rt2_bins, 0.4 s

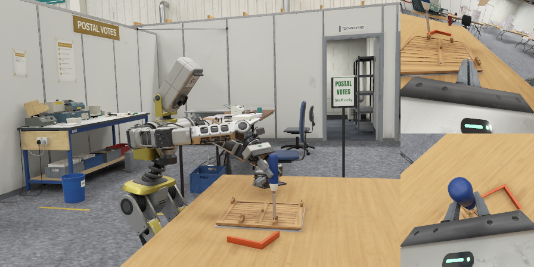R 707 -239 207, 70 -20 -69, -28 -96 -1, 33. L 489 60 81, 0 -99 -10, -100 0 -1, 2. Base. Camera 1326 -1593 529, -56 82 -12, 83 56 -4

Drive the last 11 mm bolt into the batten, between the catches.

0 128 128 128 128 128 128 200 128 127 128 126 128 128 244 128 128 128
